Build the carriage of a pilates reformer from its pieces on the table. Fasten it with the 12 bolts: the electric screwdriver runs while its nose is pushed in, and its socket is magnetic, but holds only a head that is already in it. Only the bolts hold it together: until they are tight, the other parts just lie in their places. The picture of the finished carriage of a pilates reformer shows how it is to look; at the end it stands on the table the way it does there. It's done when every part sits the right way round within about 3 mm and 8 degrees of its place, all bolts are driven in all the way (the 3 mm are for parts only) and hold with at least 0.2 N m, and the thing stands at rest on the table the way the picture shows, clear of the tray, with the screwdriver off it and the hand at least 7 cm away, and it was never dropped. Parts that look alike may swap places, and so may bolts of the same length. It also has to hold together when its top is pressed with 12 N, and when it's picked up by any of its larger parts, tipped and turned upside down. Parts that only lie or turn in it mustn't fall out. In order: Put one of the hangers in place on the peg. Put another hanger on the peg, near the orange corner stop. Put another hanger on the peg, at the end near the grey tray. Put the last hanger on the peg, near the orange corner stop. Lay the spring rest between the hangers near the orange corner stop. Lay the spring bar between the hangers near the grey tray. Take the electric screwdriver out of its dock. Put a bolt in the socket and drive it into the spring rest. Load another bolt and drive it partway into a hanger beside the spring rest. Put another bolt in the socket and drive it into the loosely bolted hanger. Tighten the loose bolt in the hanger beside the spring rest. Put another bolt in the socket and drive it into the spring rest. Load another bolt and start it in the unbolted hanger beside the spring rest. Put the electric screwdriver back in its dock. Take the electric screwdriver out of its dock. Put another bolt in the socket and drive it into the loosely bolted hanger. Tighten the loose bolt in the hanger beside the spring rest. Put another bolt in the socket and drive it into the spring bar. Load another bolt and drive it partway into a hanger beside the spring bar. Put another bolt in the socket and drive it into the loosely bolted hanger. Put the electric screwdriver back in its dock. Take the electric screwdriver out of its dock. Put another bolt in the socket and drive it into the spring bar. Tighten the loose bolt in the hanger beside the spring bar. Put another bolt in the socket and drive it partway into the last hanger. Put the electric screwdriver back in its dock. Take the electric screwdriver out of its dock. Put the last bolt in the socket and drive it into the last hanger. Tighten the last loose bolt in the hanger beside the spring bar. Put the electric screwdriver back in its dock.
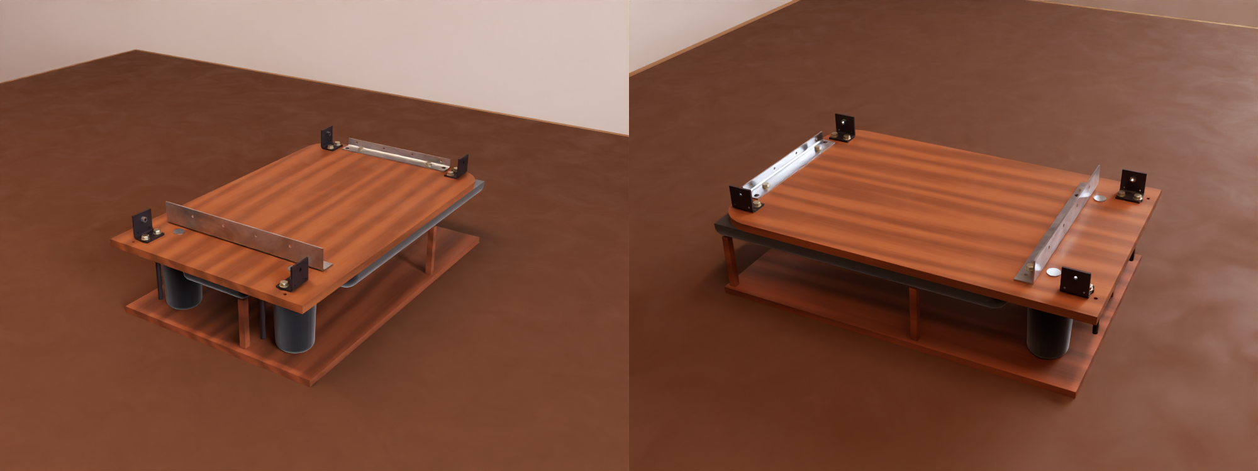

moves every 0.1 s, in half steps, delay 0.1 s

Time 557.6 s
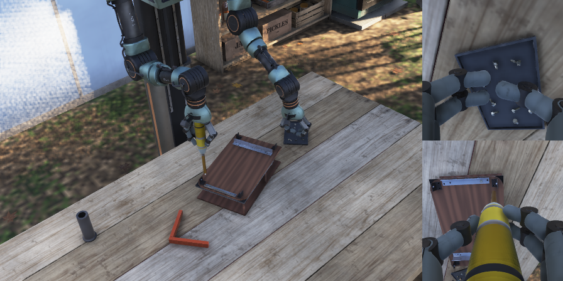C539 R470751558501600499413501549024t500479645i512519646m488520646e420711618 L559807630518598501412516545005t500512629i512490630m488490631e510709686

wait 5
R497498501i500481493
R493506495
R490514492
R492516494
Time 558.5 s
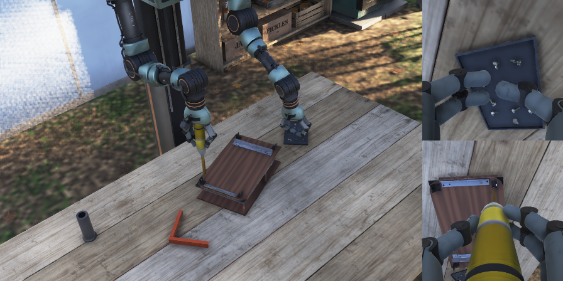C539 R469753556501600499413501549024t500479645i512519646m488520646e419711617 L559807630518598501412516545005t500512629i512490630m488490631e510709686

R496514498
R497512501
R499506502
hold
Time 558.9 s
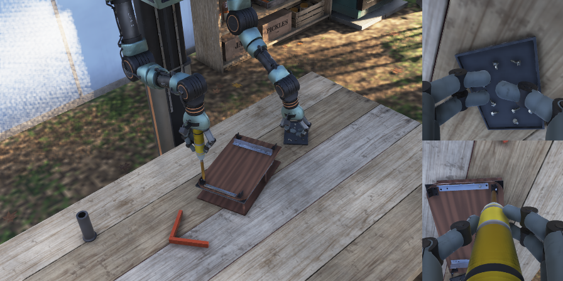C539 R469757556501600499413501549024t500479645i512519646m488520646e418711617 L559807630518598501412516545005t500512629i512490630m488490631e510709686

hold
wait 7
R499498502
hold
hold
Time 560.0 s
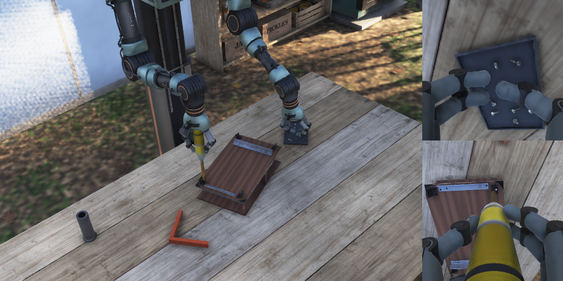C539 R469757556501600499413501549024t500479645i512519646m488520646e418711617 L559807630518598501412516545005t500512629i512490630m488490631e510709686

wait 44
R500496504
hold
hold
R499498502
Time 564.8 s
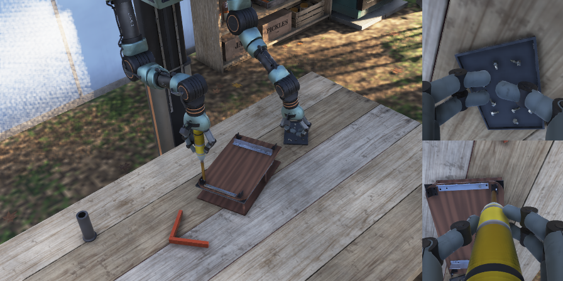C539 R469757556501600499413501549024t500479645i512519646m488520646e418711617 L559807630518598501412516545005t500512629i512490630m488490631e510709686

hold
R499498502
R499498502
R499498502
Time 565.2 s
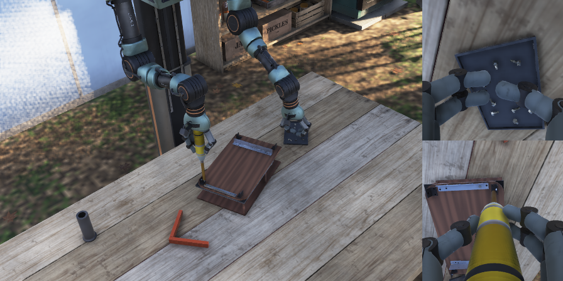C539 R469758556501600499413501549024t500479645i512519646m488520646e418711617 L559807630518598501412516545005t500512629i512490630m488490631e510709686

hold
hold
hold
hold
hold
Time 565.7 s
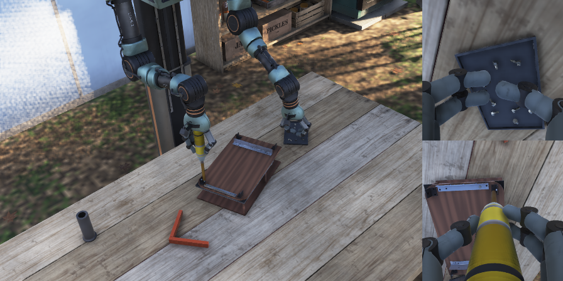C539 R469758556501600499413501549024t500479645i512519646m488520646e418711617 L559807630518598501412516545005t500512629i512490630m488490631e510709686

hold
hold
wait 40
R501498503
hold
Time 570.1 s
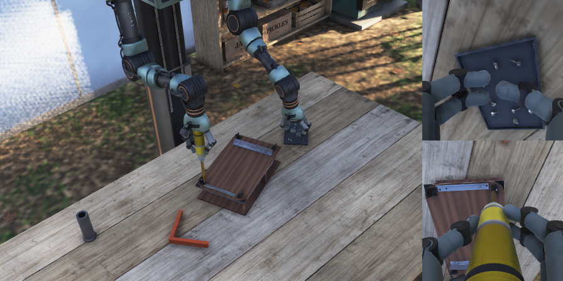C539 R469758556501600499413501549024t500479645i512519646m488520646e418711617 L559807630518598501412516545005t500512629i512490630m488490631e510709686

R501498503
R499498502
R499500502
hold
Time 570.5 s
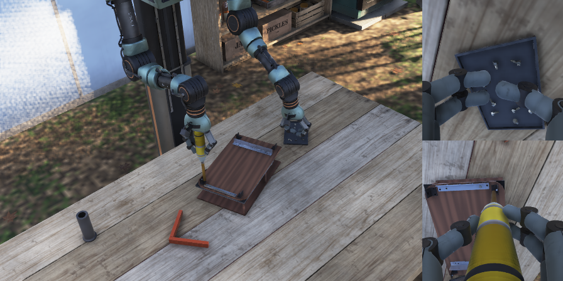C539 R469759556501600499413501549024t500479645i512519646m488520646e418711617 L559807630518598501412516545005t500512629i512490630m488490631e510709686

R498498504
R498498504
hold
hold
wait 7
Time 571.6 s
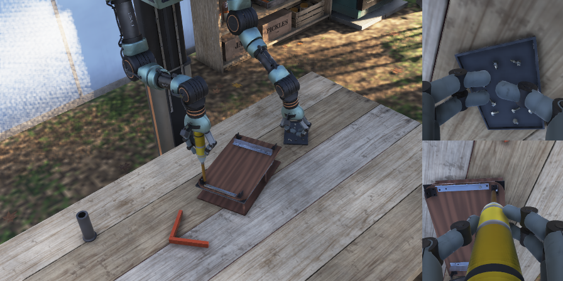C539 R469759556501600499413501549024t500479645i512519646m488520646e418711618 L559807630518598501412516545005t500512629i512490630m488490631e510709686

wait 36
R499498502
R499500502
R499504502
R499508502
R499508502
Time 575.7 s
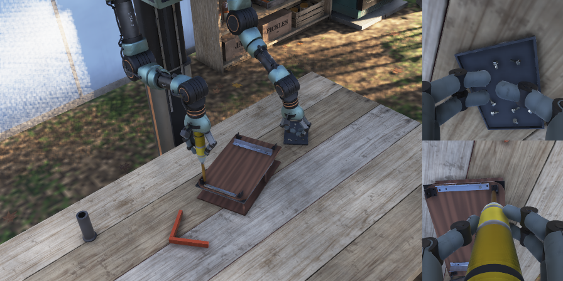C539 R469760556501600499413501549024t500479645i512519646m488520646e418711618 L559807630518598501412516545005t500512629i512490630m488490631e510709685

hold
hold
hold
hold
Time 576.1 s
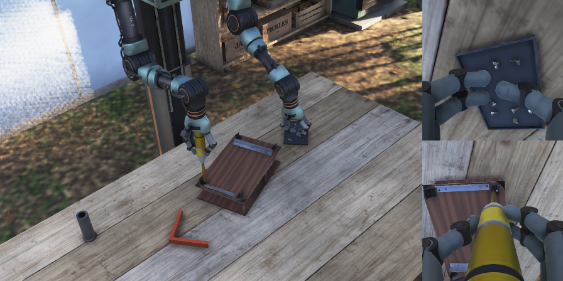C539 R470760556501600499413501549024t500479645i512519646m488520646e418711617 L559807630518598501412516545005t500512629i512490630m488490631e510709685

hold
hold
R499504502
hold
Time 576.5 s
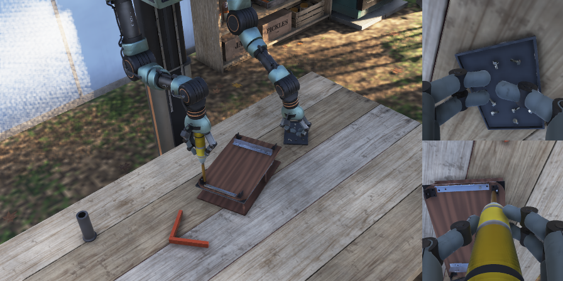C539 R470760556501600499413501549024t500479645i512519646m488520646e419711617 L559807630518598501412516545005t500512629i512490630m488490631e510709685

hold
R499504502
hold
R499500502
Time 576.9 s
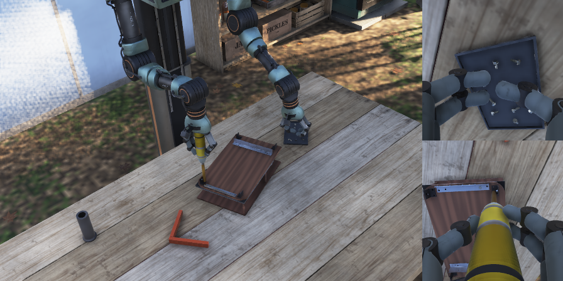C539 R470760556501600499413501549024t500479645i512519646m488520646e419711617 L559807630518598501412516545005t500512629i512490630m488490631e510709685

R499496502
R497494501
hold
hold
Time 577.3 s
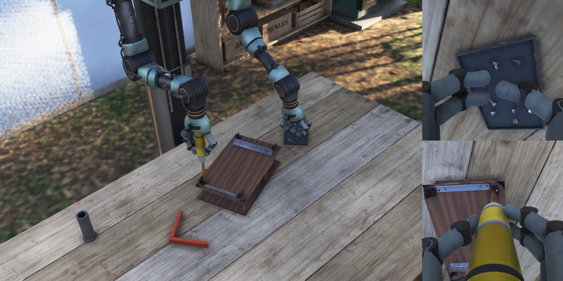C539 R469760556501600499413501549024t500479645i512519646m488520646e418711617 L559807630518598501412516545005t500512629i512490630m488490631e510709685

hold
hold
hold
hold
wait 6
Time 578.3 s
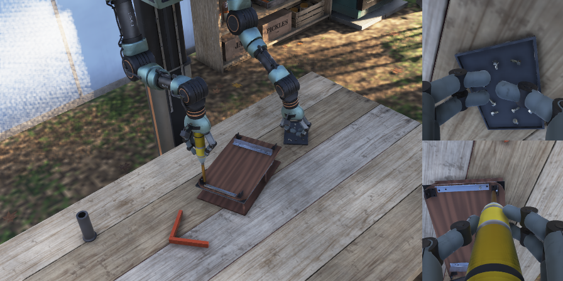C539 R469760556501600499413501549024t500479645i512519646m488520646e418711617 L559807630518598501412516545005t500512629i512490630m488490631e510709686

hold
hold
hold
hold
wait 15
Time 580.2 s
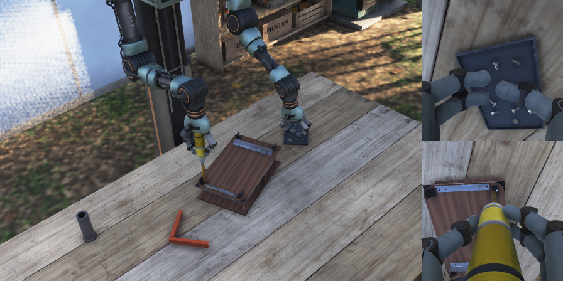C539 R469760556501600499413501549024t500479645i512519646m488520646e418711617 L559807630518598501412516545005t500512629i512490630m488490631e510709685

hold
hold
hold
hold
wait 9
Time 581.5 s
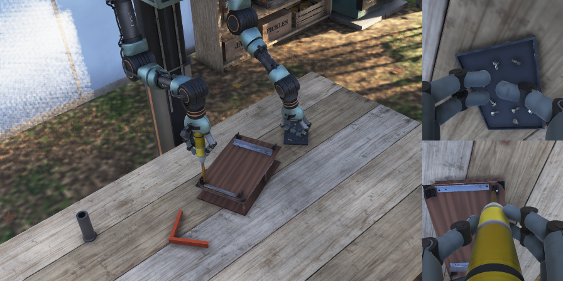C539 R469760556501600499413501549024t500479645i512519646m488520646e418711617 L559807630518598501412516545005t500512629i512490630m488490631e510709685

hold
hold
hold
hold
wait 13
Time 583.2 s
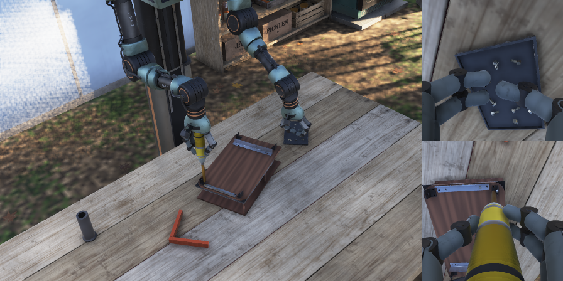C539 R469760556501600499413501549024t500479645i512519646m488520646e418711617 L559807630518598501412516545005t500512629i512490630m488490631e510709685

hold
hold
hold
hold
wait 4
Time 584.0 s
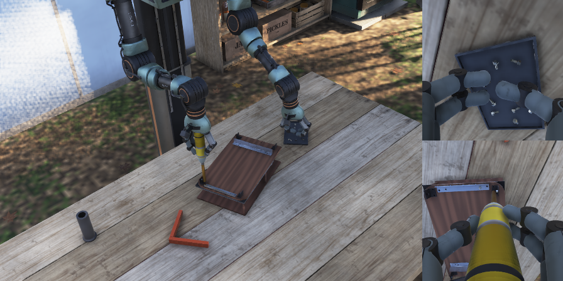C539 R469760556501600499413501549024t500479645i512519646m488520646e418711617 L559807630518598501412516545005t500512629i512490630m488490631e510709685

hold
hold
hold
hold
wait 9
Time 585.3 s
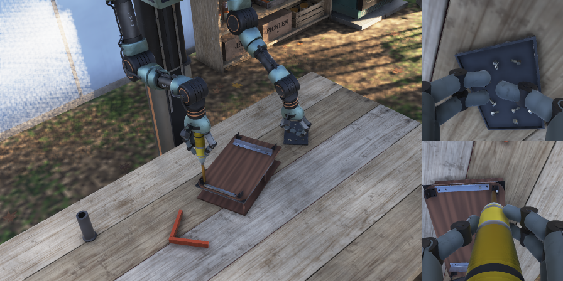C539 R469760556501600499413501549024t500479645i512519646m488520646e418711617 L559807630518598501412516545005t500512629i512490630m488490631e510709685

hold
hold
hold
hold
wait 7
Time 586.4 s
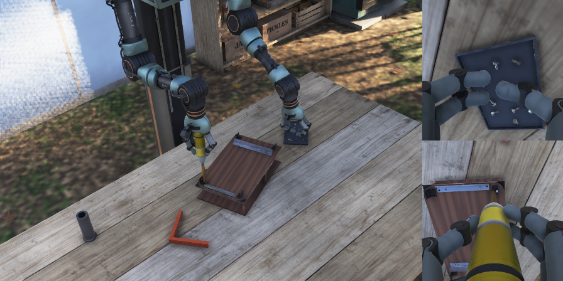C539 R469760556501600499413501549024t500479645i512519646m488520646e418711617 L559807630518598501412516545005t500512629i512490630m488490631e510709685

hold
hold
hold
hold
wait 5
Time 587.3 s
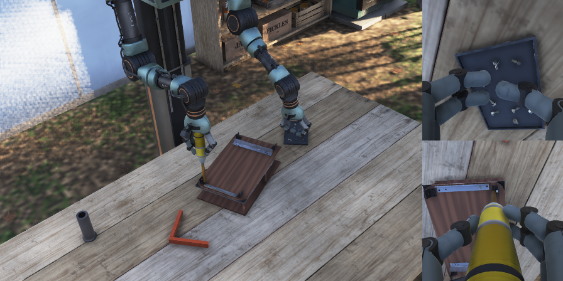C539 R469760556501600499413501549024t500479645i512519646m488520646e418711617 L559807630518598501412516545005t500512629i512490630m488490631e510709685

hold
hold
hold
hold
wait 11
